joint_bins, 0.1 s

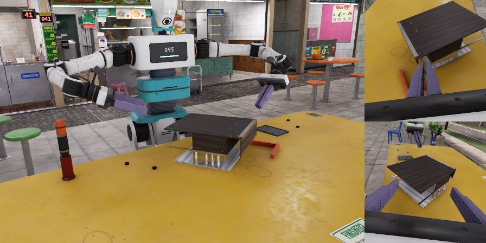R joints 57 74 -63 87 -29 67 -87, 488 -264 238, 20 91 -36, 98 -21 0, 128. L joints 85 68 -94 86 -43 56 -73, 539 257 187, 26 -73 -63, -95 -31 -2, 6. Torso joints 344. Base. Camera 1543 -577 500, -87 40 -29, 42 91 -4

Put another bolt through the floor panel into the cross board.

129 128 128 128 128 128 129 255 127 121 127 124 141 123 122 0 127 128 128 128
